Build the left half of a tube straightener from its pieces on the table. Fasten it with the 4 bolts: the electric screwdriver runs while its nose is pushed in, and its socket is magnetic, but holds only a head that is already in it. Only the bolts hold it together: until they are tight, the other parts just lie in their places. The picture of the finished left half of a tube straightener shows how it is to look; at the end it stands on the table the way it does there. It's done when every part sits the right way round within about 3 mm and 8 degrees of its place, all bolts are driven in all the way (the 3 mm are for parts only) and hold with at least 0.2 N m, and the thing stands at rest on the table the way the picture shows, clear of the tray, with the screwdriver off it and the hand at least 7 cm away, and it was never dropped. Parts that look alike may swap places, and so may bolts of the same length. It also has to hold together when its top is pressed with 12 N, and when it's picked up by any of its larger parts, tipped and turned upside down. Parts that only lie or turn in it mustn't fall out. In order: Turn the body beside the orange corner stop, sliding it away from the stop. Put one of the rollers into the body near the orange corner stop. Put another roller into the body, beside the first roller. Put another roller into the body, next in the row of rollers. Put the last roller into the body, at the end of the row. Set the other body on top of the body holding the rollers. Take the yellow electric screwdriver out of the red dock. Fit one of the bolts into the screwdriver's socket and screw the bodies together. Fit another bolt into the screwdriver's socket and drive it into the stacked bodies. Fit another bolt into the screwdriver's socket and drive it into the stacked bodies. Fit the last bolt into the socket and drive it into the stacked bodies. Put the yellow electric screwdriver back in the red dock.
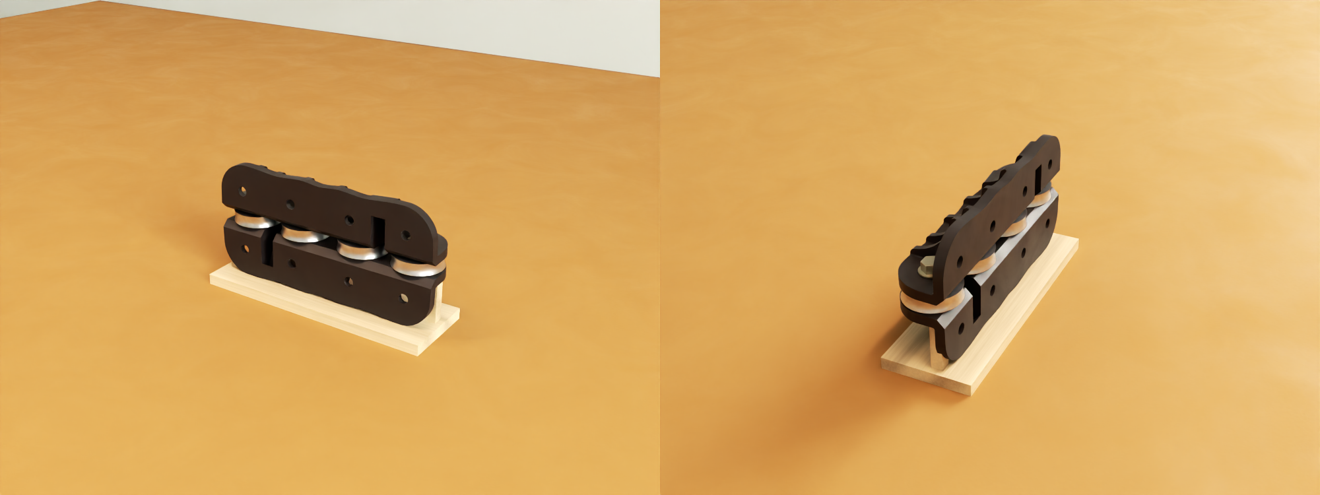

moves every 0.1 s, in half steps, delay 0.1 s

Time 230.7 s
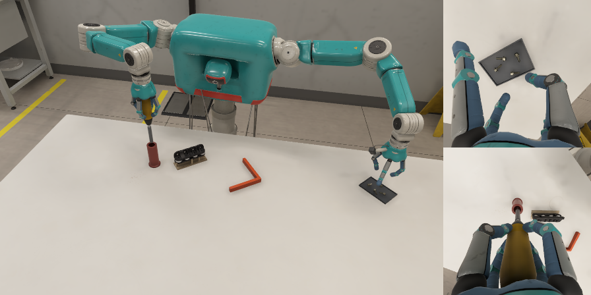C541 R436666482500600500596500472029t500481623i521500622m500522622r479500623e385619533 L654709456500600500419500559040t500527623i590500614m500473623r411500615e643625521

Lt500536502m500462502r494500495
Lt500536499m500461498
Lt500524497r495500495
Lt500514496r497500497
Lr497500497
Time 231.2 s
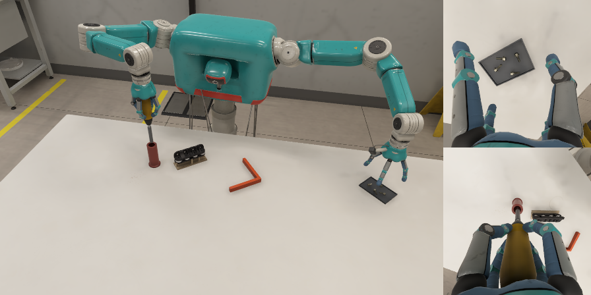C541 R436667482500600500596500472029t500481623i521500622m500522622r479500623e385619533 L654709456500600500419500559125t500569625i590500614m500430624r408500612e643625521

Lr498500498
Lt500501500r496500496
hold
hold
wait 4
Rr534500476
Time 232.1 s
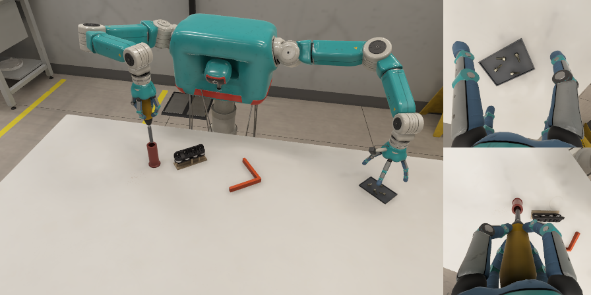C541 R436666482500600500596500472029t500481623i521500622m500522622r479500622e385619533 L654709456500600500419500559126t500573623i590500614m500428623r408500612e643625521

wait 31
Lr498500498
hold
Lr496500496
hold
hold
hold
hold
hold
hold
hold
Lr498500498
hold
Lr496500496
hold
hold
hold
hold
hold
hold
Lr498500498
hold
Lr496500496
hold
hold
hold
hold
hold
Lr498500498
hold
Lr496500496
hold
hold
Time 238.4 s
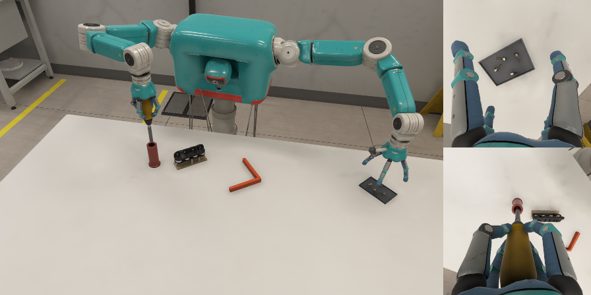C541 R436666482500600500596500472029t500481623i521500622m500522622r479500622e385619533 L654709456500600500419500559126t500573623i591500613m500428623r408500612e643625521

Rr534500475
hold
Rm501465478
Rm501465478r534500476
Rm501465478 Lr498500498
Rm501465478
Rm501465478 Lr496500496
Rm501465478
Rm501465478
Rm501465478
Rm501465478 Li503500497
Rm501465478
Rm501465478 Lr498500498
Rm501465478 Li504500497
Rm501465478 Lr496500496
Rm501465478
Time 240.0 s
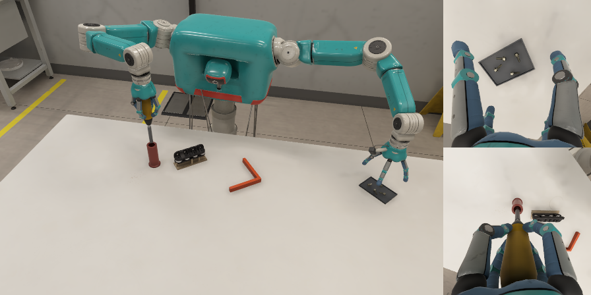C541 R436666482500600500596500472029t500481623i521500622m500522622r479500622e385619533 L654709456500600500419500559126t500573623i591500613m500428623r408500613e643625521

Rm501465478 Li503500497
Rm501465478 Li503500497
Rm501465478
R500492503498498499500m501465478 L499496502500498500500t500496500m500504500
R503478500499498494500m501465478 L498498499500486500500t500491500m500507500
R507466495499500489500m501465478 L499498494500474500500t500496501i502500498m500506502r497500497
R514474489501500477500t500525485i466500476m501465478 L501498493500468500500t500492502i499500500m500512503r499500500
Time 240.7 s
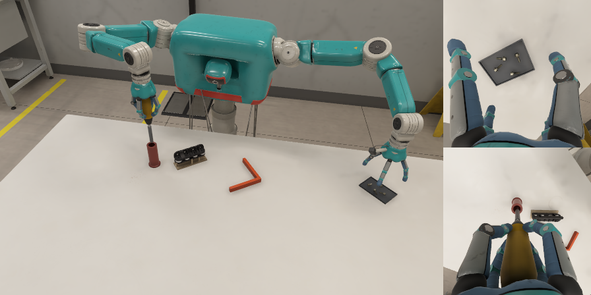C541 R436665482501600500596499473029t500481623i521500622m500522622r479500622e384618533 L654709456500600500417500555124t500569624i593500611m500431624r408500612e643625521

R520488485501500467500m501465478 L499496494500466500500t500495501i496500503m500510502r503500502
R521500484501500464500m501465478 L498496493498466499500t500492501i495500504m500513502r505500503
R521504484501502464500m501465478 L498496493498468499500t500498500i496500503m500504500r505500504
R524506483500500462500m501465478 L499496494500466500500t500495500m500507500r506500504
R525506482500500462500m501466478 L499496492500464500500t500498499i498500501m500501499r506500504
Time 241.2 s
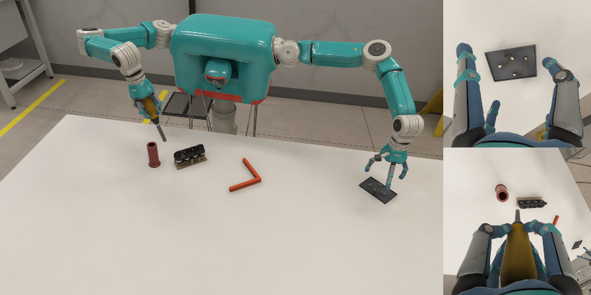C541 R442663478529596500592473472029t500481623i521500622m500522622r479500622e382624534 L653709453501600500404501528101t500560625i587500616m500445626r412500615e642627520

R522506482500500462500m501466478 L498498490500458500500t500494499m500506499
R524506483502500463500m501466478 L498498490499452502500t500497499i499500501m500502499r505500503
R524508483501500464500m501466478 L499496489500448500500t500493499i497500502m500508498r505500502
R522508482499500463500m501466478e500542500 L497496487500444500500m500504498r504500502
R522508482500500462500m501466478 L497498487500440500500t500492499i499500501m500509498r503500502
